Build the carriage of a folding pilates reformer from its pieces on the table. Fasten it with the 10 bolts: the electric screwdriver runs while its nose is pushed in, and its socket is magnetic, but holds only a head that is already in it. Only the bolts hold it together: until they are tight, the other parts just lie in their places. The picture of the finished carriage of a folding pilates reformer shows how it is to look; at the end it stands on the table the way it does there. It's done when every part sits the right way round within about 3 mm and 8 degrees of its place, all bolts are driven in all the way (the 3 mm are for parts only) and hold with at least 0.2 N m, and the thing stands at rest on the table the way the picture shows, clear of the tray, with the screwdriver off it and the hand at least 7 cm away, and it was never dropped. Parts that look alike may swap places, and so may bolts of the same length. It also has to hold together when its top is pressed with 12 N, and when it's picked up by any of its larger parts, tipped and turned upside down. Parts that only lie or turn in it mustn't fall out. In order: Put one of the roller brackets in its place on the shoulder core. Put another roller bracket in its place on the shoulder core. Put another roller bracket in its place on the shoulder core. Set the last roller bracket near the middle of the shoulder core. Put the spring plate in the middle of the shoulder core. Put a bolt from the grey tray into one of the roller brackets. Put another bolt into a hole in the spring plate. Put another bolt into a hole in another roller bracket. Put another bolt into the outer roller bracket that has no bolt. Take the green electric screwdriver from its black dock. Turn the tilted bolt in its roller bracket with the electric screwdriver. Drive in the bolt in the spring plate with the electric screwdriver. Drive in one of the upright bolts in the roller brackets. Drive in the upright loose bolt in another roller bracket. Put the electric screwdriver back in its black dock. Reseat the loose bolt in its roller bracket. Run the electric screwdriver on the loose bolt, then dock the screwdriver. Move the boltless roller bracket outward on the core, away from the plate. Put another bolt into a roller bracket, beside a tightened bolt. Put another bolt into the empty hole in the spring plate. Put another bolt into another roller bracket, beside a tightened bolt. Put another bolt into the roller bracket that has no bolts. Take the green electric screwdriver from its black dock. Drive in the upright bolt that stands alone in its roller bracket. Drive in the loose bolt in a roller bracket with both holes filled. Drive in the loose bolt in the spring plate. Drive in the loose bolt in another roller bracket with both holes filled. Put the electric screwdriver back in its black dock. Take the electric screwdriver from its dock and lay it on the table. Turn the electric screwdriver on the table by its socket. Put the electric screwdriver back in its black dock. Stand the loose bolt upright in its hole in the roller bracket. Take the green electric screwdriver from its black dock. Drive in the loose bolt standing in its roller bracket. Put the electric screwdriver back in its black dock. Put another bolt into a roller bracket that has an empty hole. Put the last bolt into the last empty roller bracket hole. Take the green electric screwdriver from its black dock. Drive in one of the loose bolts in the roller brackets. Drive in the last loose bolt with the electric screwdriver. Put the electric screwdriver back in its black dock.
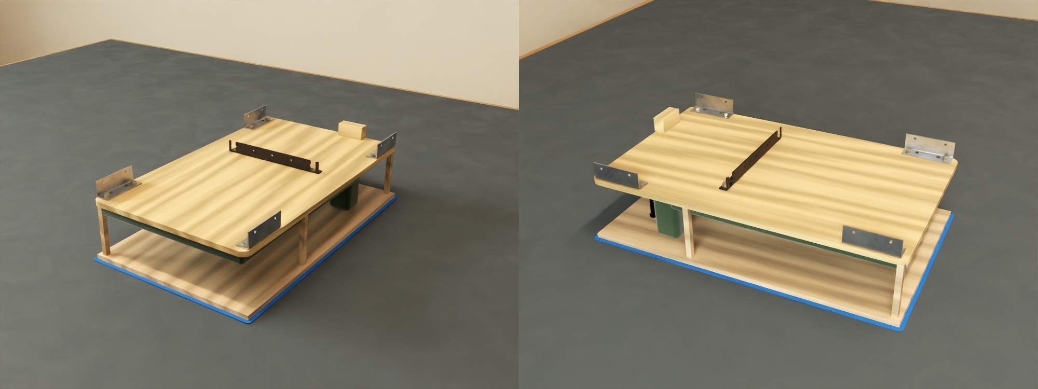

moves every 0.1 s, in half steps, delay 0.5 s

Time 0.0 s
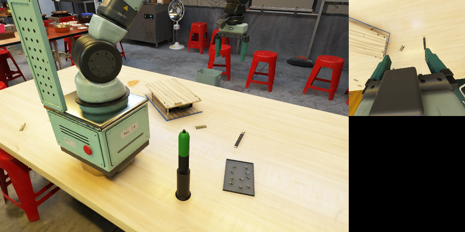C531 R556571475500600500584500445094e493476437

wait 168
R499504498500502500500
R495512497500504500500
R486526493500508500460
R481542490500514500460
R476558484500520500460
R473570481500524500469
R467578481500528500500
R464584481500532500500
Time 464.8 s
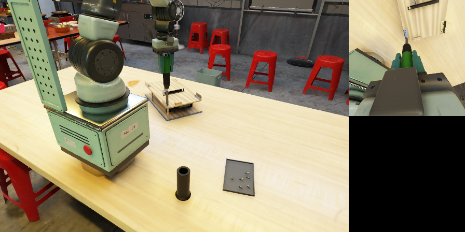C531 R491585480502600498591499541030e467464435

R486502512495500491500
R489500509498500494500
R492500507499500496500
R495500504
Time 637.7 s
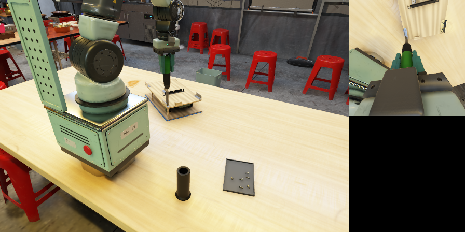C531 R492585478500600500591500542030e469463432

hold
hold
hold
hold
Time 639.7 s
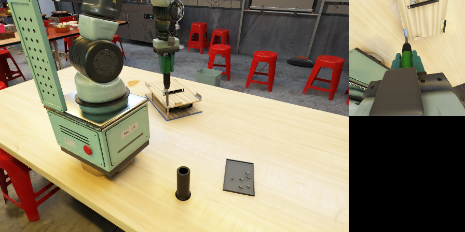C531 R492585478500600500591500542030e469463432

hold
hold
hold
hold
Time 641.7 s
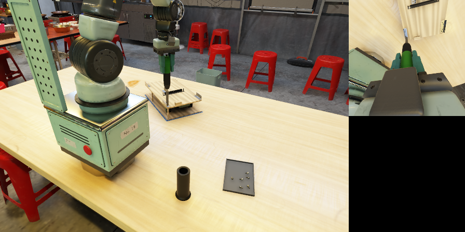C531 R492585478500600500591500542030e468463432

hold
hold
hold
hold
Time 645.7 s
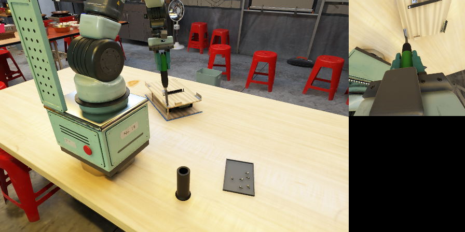C531 R489586486509598480591500542030e468468445

hold
hold
hold
hold
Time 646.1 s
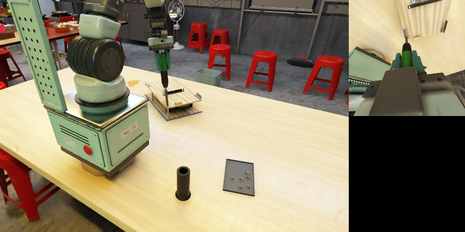C531 R489586486508598480591501542030e467468446

hold
hold
hold
hold
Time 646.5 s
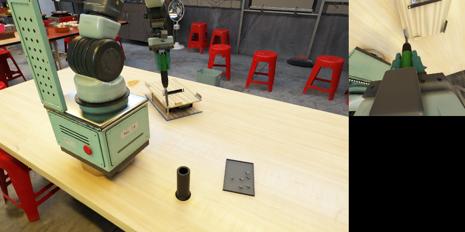C531 R489586486508598480591501542030e467468446

hold
hold
hold
hold
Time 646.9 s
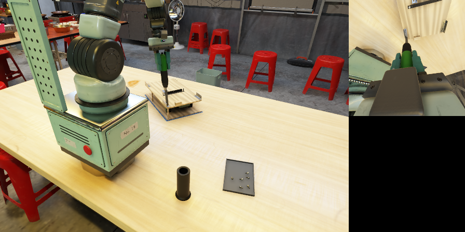C531 R489586486508598480591501542030e467468446

hold
hold
hold
hold
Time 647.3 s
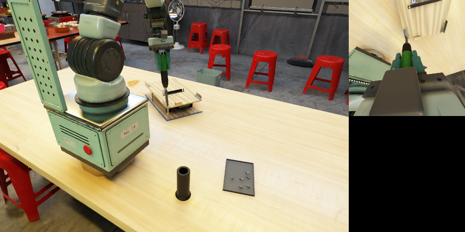C531 R489586486508598480591501542030e467468446

hold
R502504499
R502508499
R502508499
R500508497
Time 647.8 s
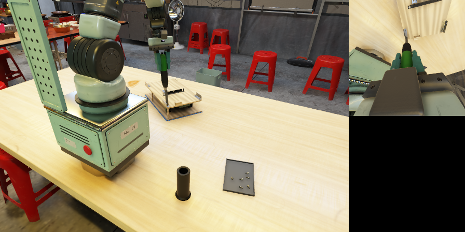C531 R489586486508598480591501542030e467468446

hold
R502504499
hold
hold
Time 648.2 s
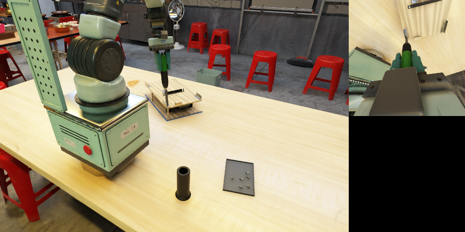C531 R489586486508598480591501542030e467468446

R500506497
hold
hold
R502506499
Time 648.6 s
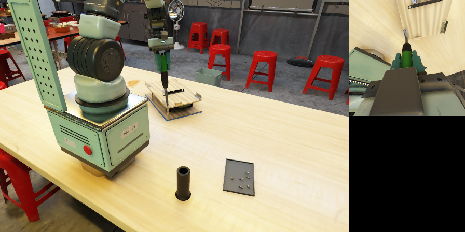C531 R489586486508598480591501542030e467468446

hold
hold
R500506497
hold
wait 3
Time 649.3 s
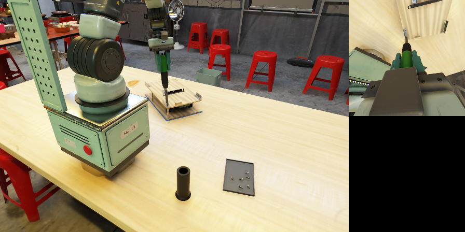C531 R489587486508598480591501542030e467468446

hold
hold
hold
hold
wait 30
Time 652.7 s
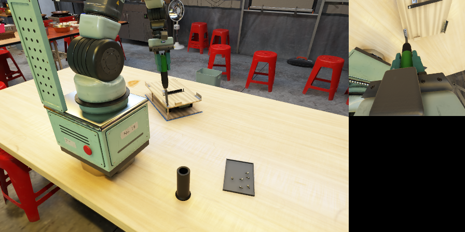C531 R489587486508598480591501542030e467468446

hold
hold
hold
hold
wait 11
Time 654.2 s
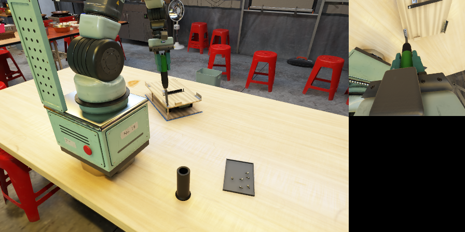C531 R489587486508598480591501542030e467468446

hold
hold
hold
hold
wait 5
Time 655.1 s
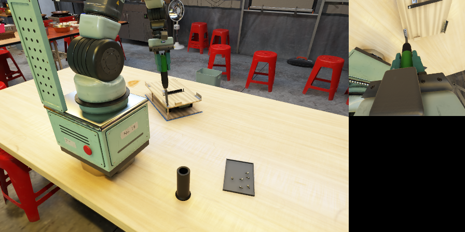C531 R489587486508598480591501542030e467468446

R502502499
R502500499
R500496500
R500492500
R500484500
R501474502
R504466499
R513462494
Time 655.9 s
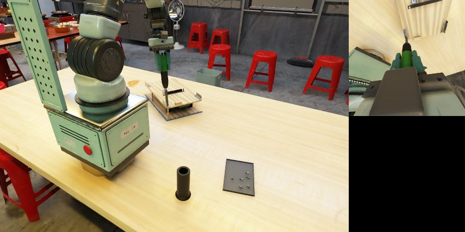C531 R489586486508598480591501542030e467468446

R524464485500500503500
R536474474501500504500
R547480459501500504500
R558488444501500507500
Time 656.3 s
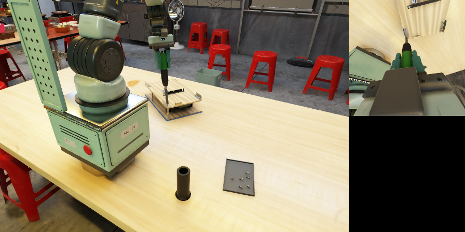C531 R489583486508598480591501542030e465467443

R564492431502500509500
R562496422504500507500
R557496416502500506500
R553498414502500506500
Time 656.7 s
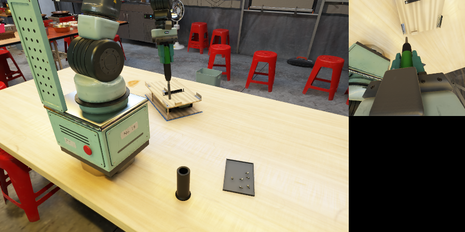C531 R495576482506598481591502542030e466464437

R550498414505500506500
R547494414505502506500
R543494412504502505500
R537496409505500503500
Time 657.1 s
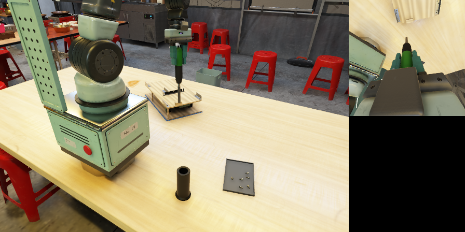C531 R507575468501599483591506542030e469463429

R529498406
R516498403504500502500
R510498401504500502500
R507496401506500500500
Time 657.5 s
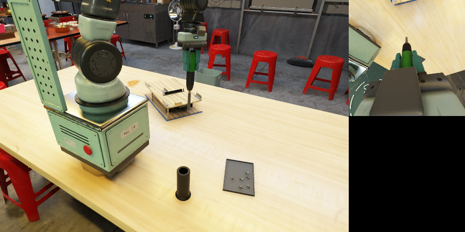C531 R518575450496599487591509541030e470462422

R504494401506500500500
R497496402506500500500
R490496403504500499500
R484494405504500499500
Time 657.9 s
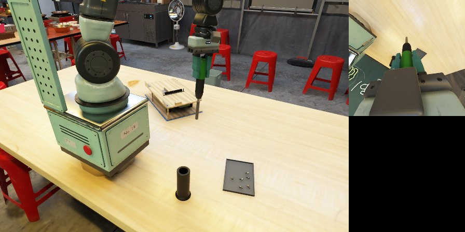C531 R523575430495599491590509542030e469460415

R477494403504500499500
R472498407503502497500
R469500410502502496500
R465498414502500496500
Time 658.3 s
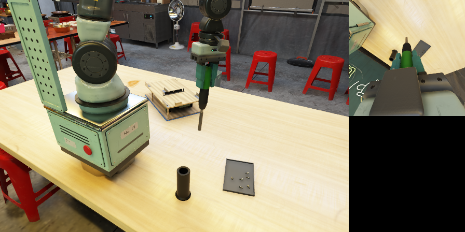C531 R523574409495600495590507542030e467459409

R459496416
R458496428500500497500
R463500439500500497500
R469504455500500497500
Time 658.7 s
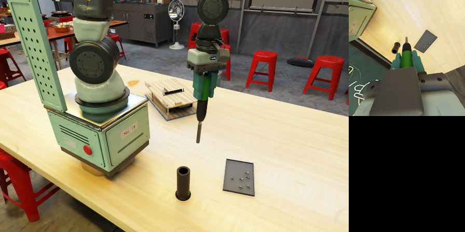C531 R519574390496600498591504542030e463459405

R475508469
R486508483
R495508491
hold
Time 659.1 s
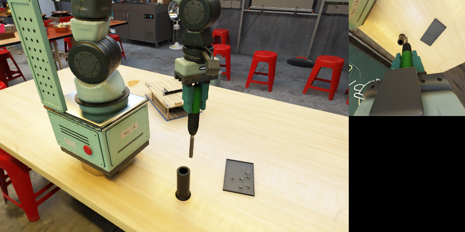C531 R510573373499600500591501542030e459458402

R500500500
hold
hold
R500498500
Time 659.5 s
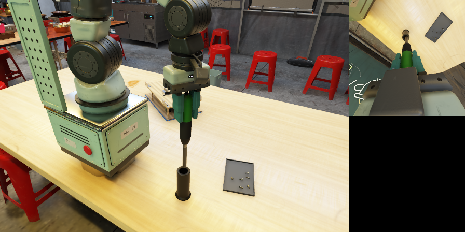C531 R506575367500600500591500542030e460458400

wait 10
R500504500
R497510500
R497520500
R500528500
R501538502
R501546502
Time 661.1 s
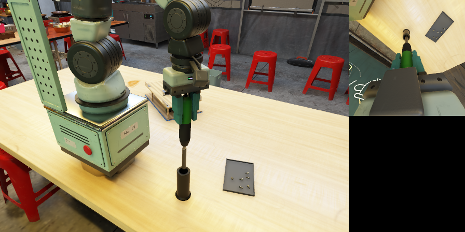C531 R506576367500600500591500542030e460458400

R501554502
R498558501
R500556500
R502550499e542522460
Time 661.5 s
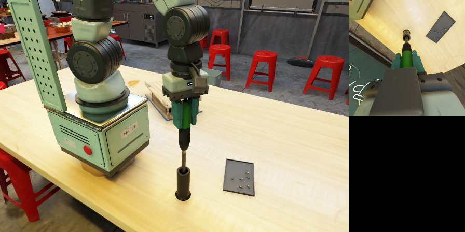C531 R506581367500600500591500542030e466460399

R500538500
R498528501
R498518501
R499512498
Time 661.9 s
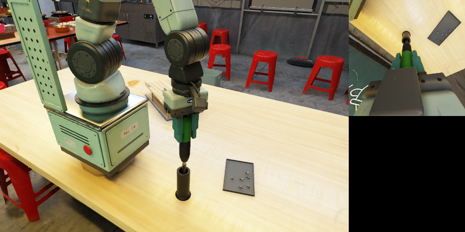C531 R506593367500600500591500542030e478464394

R502508499e500504482
R502504499502500499500
hold
hold
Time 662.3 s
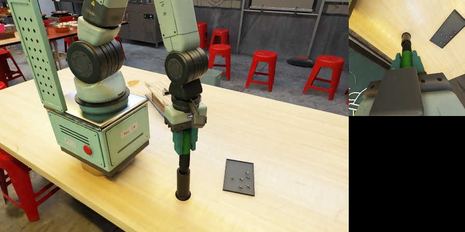C531 R506601368500600500591500542030e483467389

hold
hold
hold
hold
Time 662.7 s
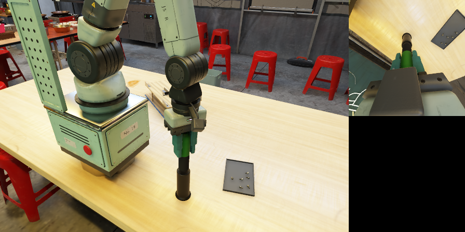C531 R506602367499600500591501542030e482467386

R503504500499500498515
R503504500499500498512
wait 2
R498500501500500500512
hold
R500500500
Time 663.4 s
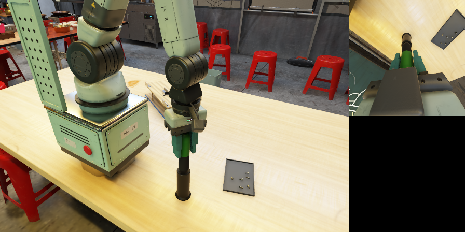C531 R506602367499600500591501542045e483468386

hold
R500498500500500500506
R500488500
R500474500
R502452499e452476521
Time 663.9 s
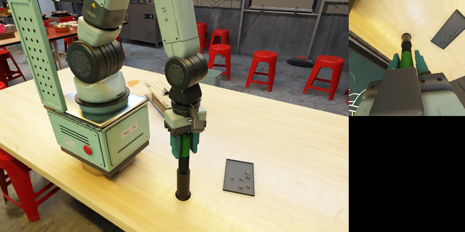C531 R506602367500600500591500542050e483468386

R503434497
R502428499
R500432500
R499448498
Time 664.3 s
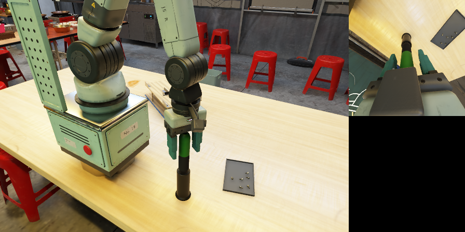C531 R506601367500600500591500542060e481466388

R499462498
R499482498
R500494500
hold
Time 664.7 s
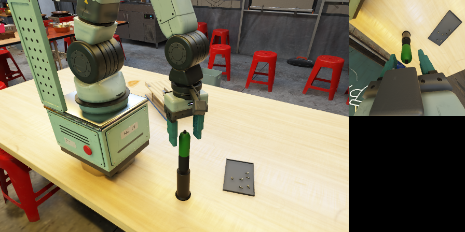C531 R506587367500600500591500542060e468460394

hold
hold
hold
hold
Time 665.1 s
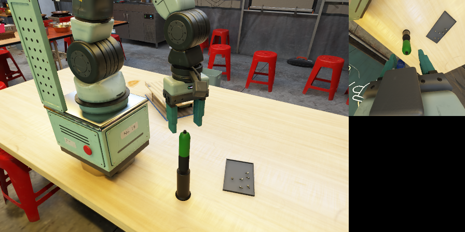C531 R506581367500600500591500542060e463459397

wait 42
R501496502
R505490509500496500500
R510480521500492500474
R515472532500486500500
R522464547501478502500
R528458563501472502500
R530458574503468500500
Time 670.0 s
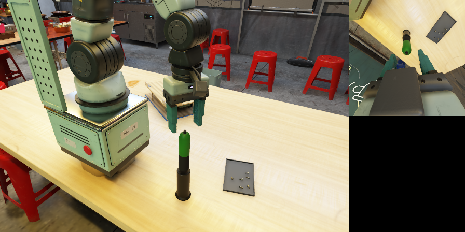C531 R506580367500600500591500542060e463459397

R529460581503466500500
R526468584501466502500
R522480592501464502500
R516494595503464503500
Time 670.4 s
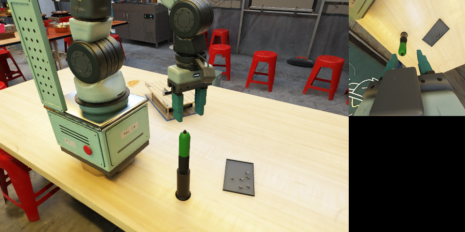C531 R510574375499600500584501554038e458458402

R512500593503464503500
R508506591501466502500
R502516591501466502500
R499524594503464503500
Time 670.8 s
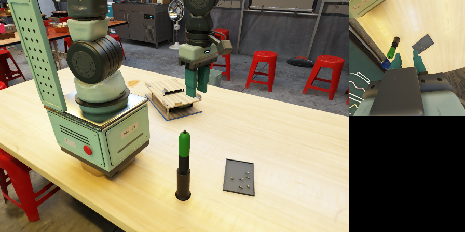C531 R516566393498600500569501573034e454457406

R498532592503464503500
R495534592503466500500
R490536591503466500500
R483538587501466502500
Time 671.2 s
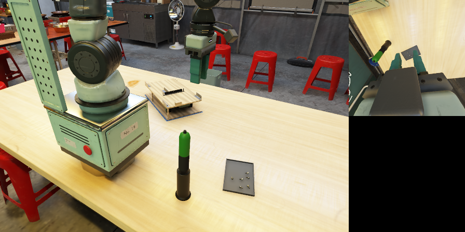C531 R518567412497600500548501588034e457457408

R481546588501468502500
R476552588501468502500
R472554583501468502500
R469554580501470502500
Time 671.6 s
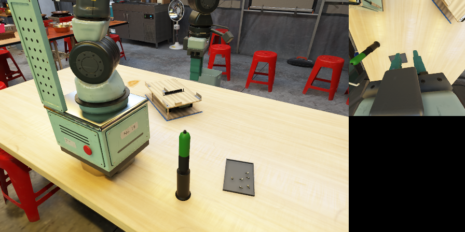C531 R517573432495600500524501597034e465459411

R468554579501472502500
R467558574501472502500
R464566571501472502500
R463570564501474502500
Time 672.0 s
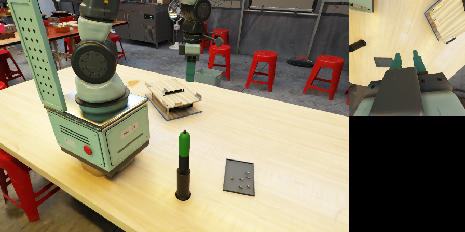C531 R512583450494600499500501600034e476463418

R465570557501476502500
R466570549501478502500
R469568538501484502500
R477562528500488500500
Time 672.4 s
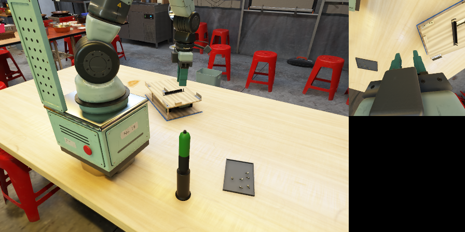C531 R505595466493600498479501598034e487470430

R486552517500492500500
R494538508
R498526504500498500500
R498516501
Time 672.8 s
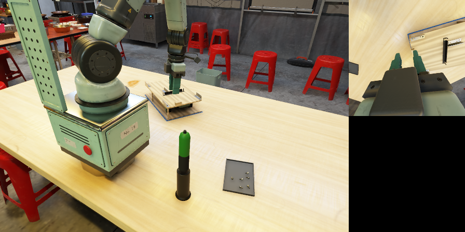C531 R498610477492600496463500593034e493480445

hold
hold
hold
hold
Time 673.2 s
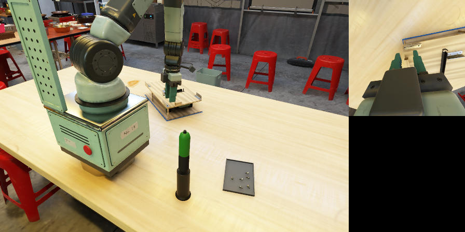C531 R495620480492600496459500591034e495486453

hold
hold
hold
hold
hold
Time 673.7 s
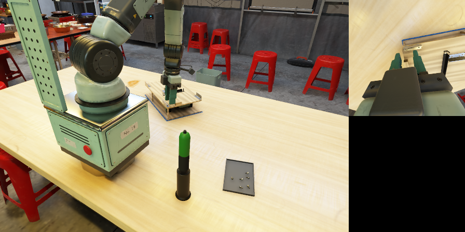C531 R495622480492600496458500591034e495487454

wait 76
R500500500502502499478
R502502499502506499500
R502504499500514497500
R500506497499520496500
R499506498500524494500
R500508497500526494500
R500508497499526493500
R497508497498524494500
R499506498500516497500
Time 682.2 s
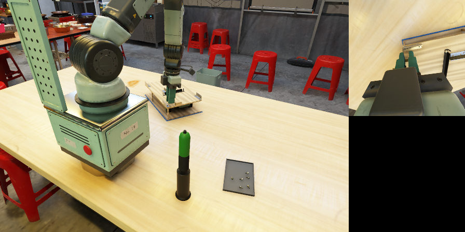C531 R495622480493600497464501593012e493487455

R500506497502508499500
hold
hold
hold
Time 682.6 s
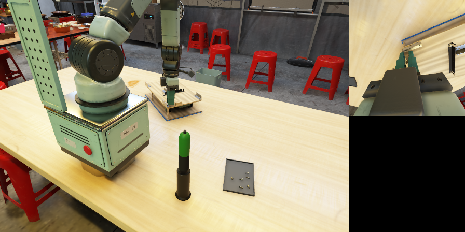C531 R495624479497600497482502598012e489487459

hold
hold
hold
hold
